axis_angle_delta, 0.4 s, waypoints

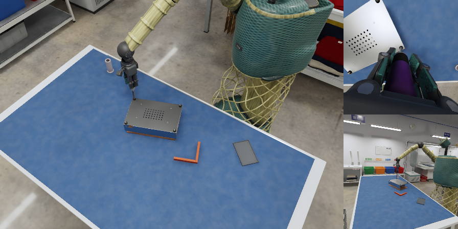R 853 -76 999, 1 2 -100, 19 -98 -1, 35. Base. Camera 1093 976 2132, -25 -54 -81, -90 43 -1

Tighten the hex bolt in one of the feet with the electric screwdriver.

position: 0.0 0.0 -0.6; rotation: 0.75 -0.66 -0.02 0.4; gripper: 2.5
base: 0.0 0.0 0.0
